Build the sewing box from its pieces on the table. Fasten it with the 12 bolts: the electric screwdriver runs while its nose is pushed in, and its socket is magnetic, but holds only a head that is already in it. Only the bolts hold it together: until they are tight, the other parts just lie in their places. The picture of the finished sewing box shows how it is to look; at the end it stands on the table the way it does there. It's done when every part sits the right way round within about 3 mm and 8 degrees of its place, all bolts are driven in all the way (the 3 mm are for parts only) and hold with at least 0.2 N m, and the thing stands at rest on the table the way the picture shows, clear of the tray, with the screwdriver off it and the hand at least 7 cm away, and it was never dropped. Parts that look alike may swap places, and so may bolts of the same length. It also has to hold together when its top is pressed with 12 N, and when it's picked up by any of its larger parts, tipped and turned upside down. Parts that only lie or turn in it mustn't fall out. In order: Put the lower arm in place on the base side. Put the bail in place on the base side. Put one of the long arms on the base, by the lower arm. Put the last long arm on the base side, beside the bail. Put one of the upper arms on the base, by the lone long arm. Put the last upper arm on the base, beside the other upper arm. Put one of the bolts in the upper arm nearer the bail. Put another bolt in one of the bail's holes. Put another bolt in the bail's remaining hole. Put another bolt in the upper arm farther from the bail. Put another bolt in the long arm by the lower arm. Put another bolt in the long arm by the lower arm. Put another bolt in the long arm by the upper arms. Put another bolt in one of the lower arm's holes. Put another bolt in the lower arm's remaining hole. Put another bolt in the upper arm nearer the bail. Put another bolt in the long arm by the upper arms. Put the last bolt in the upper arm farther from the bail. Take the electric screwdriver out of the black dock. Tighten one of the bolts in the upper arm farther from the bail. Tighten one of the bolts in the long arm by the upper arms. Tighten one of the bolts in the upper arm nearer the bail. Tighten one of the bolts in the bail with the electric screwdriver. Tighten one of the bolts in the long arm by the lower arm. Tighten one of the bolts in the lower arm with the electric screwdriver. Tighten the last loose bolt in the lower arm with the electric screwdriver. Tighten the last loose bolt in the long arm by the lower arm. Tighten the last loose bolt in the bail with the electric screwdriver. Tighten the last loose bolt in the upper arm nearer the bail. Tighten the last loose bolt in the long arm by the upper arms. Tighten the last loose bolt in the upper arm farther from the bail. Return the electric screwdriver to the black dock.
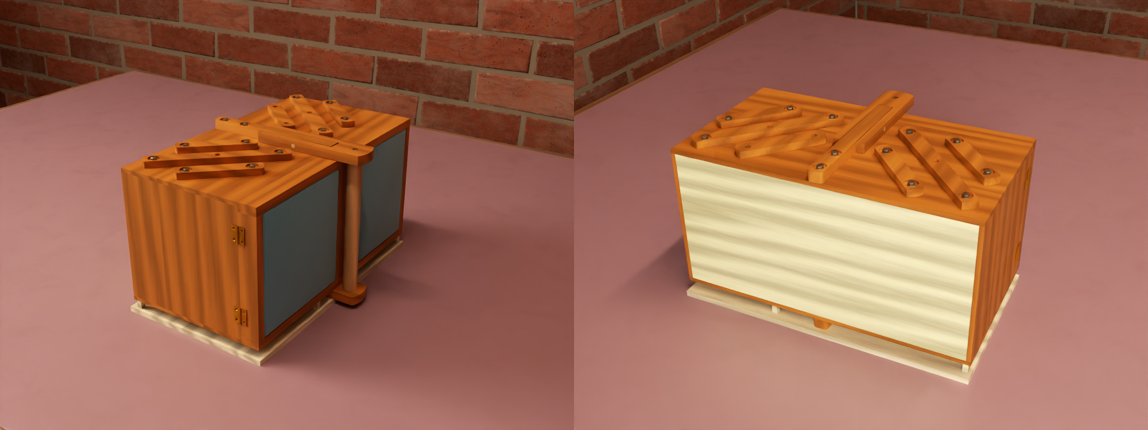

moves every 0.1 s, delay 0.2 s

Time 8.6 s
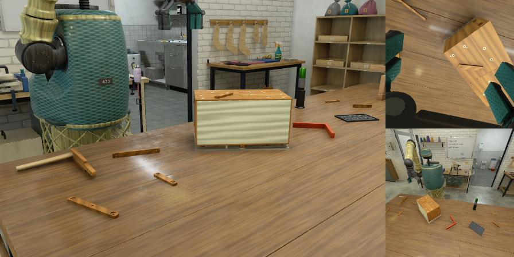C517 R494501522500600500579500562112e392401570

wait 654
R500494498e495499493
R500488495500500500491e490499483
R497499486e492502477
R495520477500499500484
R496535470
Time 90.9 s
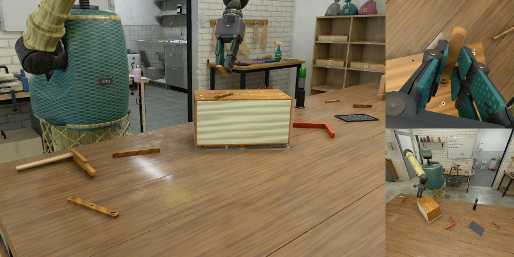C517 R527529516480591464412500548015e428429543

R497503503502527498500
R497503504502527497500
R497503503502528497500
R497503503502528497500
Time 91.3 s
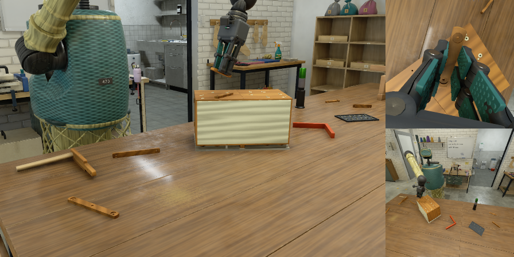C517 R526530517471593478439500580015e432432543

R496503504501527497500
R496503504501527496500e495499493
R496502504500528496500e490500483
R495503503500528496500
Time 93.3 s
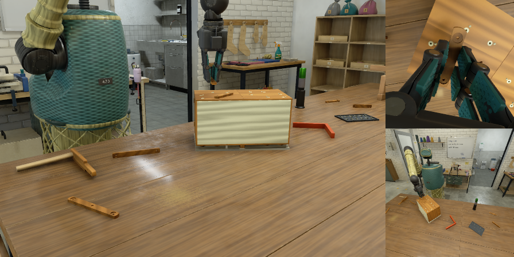C517 R518537526498599512599500515015e419420548

R496504506497527501500e496496504
R496504505497527501500e497497504
R497502505497527501500e498497504
R497503506497525502500e499498503
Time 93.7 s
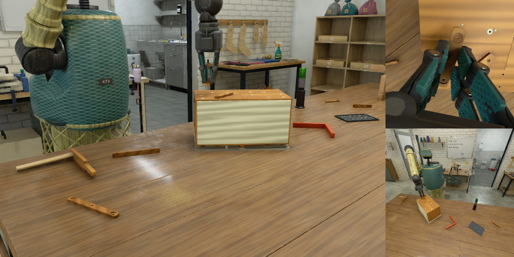C517 R516539528501600506597500474015e417417551

R497505505497522502500e501500502
R498509503498517501500e502502499
R498512502499510500500e502504493
R498513501500504500500
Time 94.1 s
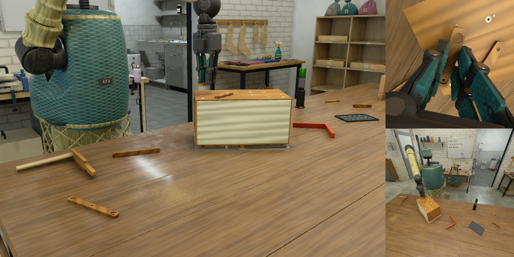C517 R515540530500600501580500441015e417417553

R499510500
R500506500
hold
hold
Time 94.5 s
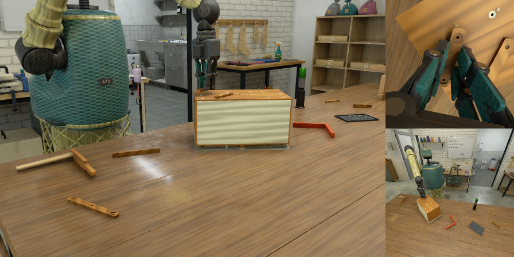C517 R514545531500600501574500433015e418418551

hold
hold
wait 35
R501502500
R501504501
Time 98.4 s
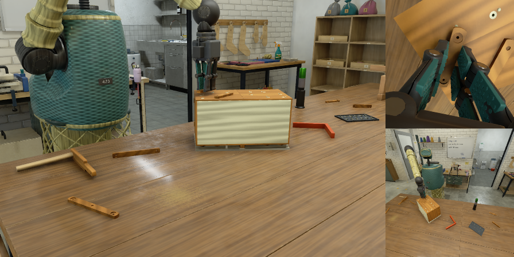C517 R514546531500600501575500433015e418418551

R501505501499500501500
R500504501
R500504501
R500504500
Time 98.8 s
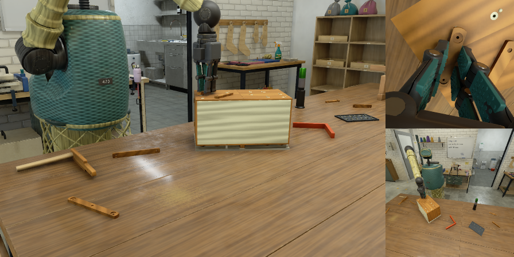C517 R514548531500600500574500433015e419419551

R500504500
hold
R500500500
hold
hold
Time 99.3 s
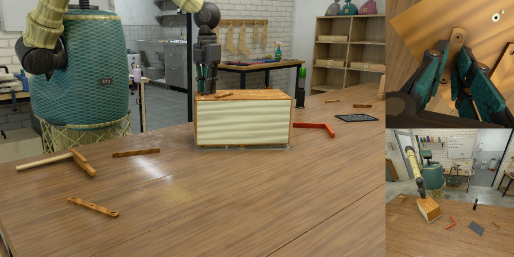C517 R514549531500600500575500433015e420419551

hold
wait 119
R500500500500500500515
R500500500500500500506
hold
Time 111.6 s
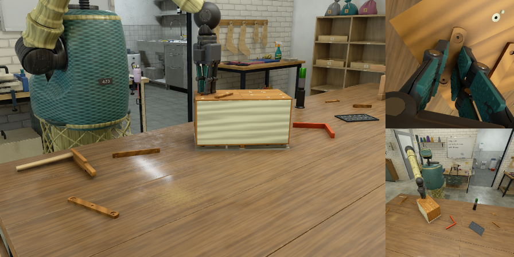C517 R514549531499600500574500433015e420419552

hold
R499499500
R498490499500499499500
R495481498501497499504
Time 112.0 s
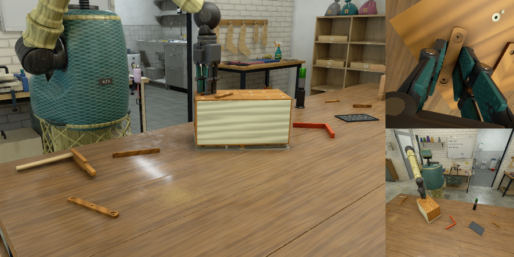C517 R514549531499600500574500433021e420419552

R484484496502489498500
R472494493502481497506
R463500489503476496500e458493459
R460501488504474496503
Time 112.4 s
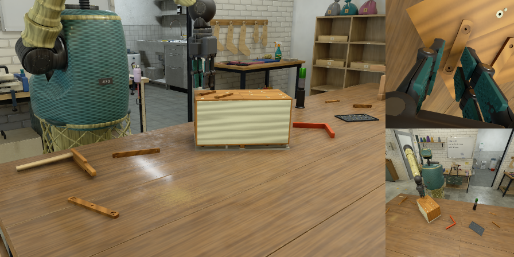C517 R510543530502600502582499442028e414416549

R460502488505473498500
R461503487505472499503
R462504487505472499500e458513450
R461505486505473500500
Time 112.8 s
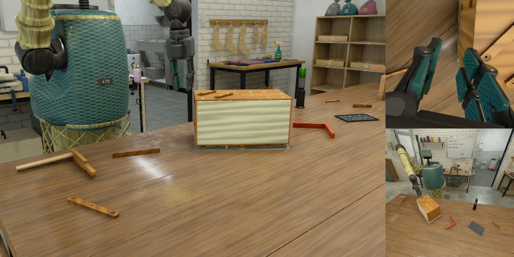C517 R493544525505599509597497478034e396415531

R460507486504472502500
R460508486504472502500e466519462
R460509486504472503500
R460510486503473504504e473519471
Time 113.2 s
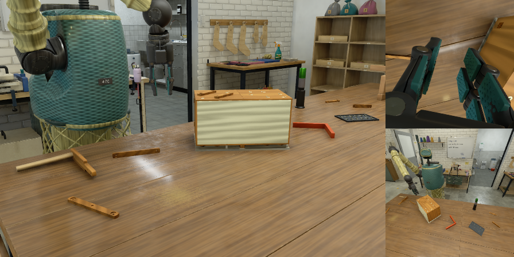C517 R476546519500599516598497519034e378421512

R464509487502475505500
R469508489502478505500
R477505491502484504500
R484503493501489504500
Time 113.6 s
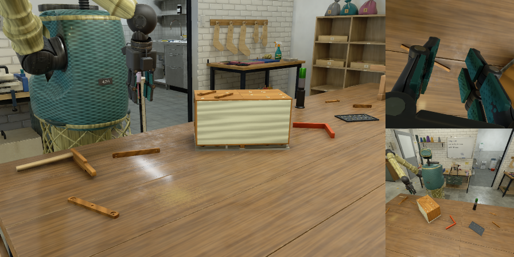C517 R459550513489598519583499555038e366428499

R487503494500490504500e497505494
R487504494500489503503
R480506490500485504500
R473508486500480506494
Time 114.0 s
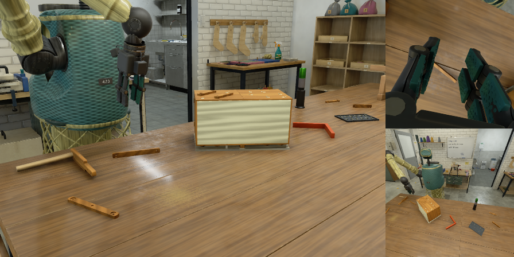C517 R452552510481597518572502569038e362432495

R468509484500476507500e492508492
R465510482499474508500
R465511482498474509500
R467511485497474510500e499502498
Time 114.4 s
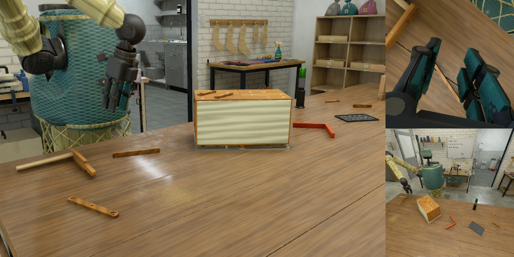C517 R440556503469594510547506588036e358435491

R467512485497473510500
R466513483496473510500
R465514483495474510500e502497502
R466515485494474511500
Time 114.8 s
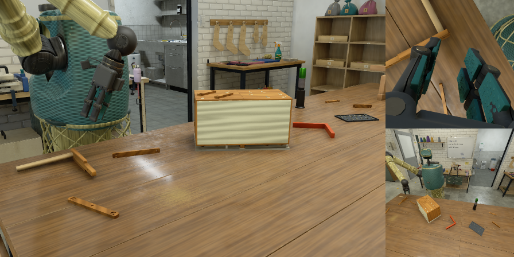C517 R425561496456590492508513599035e356436490

R467516486493474511500e506497503
R469516488492475510500
R473515490493478508500
R478513492494482507500e509500501
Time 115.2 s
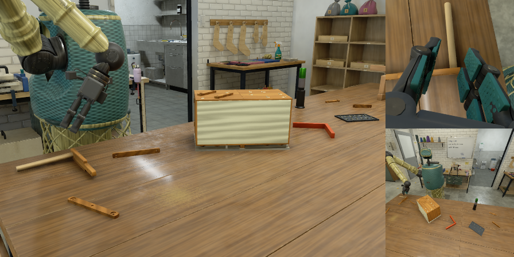C517 R411568489451581467468519593035e357435491

R486512495495488505500
R494512497497494502500
R498510500499498501500
R500506501
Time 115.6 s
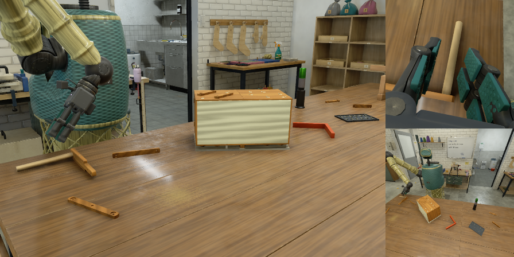C517 R402574486454573450447522582035e360435491

R500503501
hold
hold
hold
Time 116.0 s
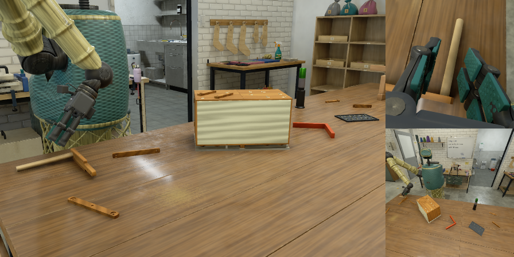C517 R402576486454573449446522581035e364437490

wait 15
R500501500500499500497
R500506501
R500511501500500500495e507509493
R501513501
R500513501500500500497
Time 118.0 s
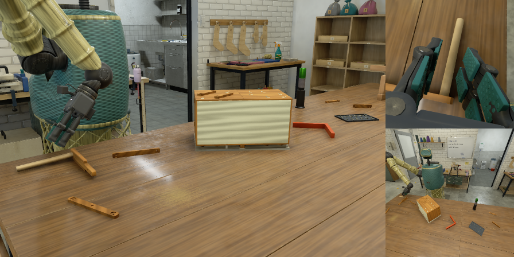C517 R402577487454573449445522581033e364437490

R500512501
R500511501
R500509500
R500506500
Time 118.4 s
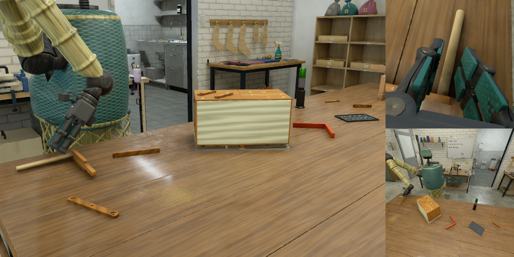C517 R402583487454573449445522581027e369441487

hold
R500500501
hold
hold
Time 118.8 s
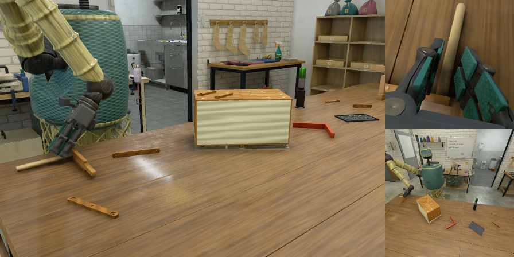C517 R402586487454573449445522581027e371443486

R500500500500500500473
hold
hold
hold
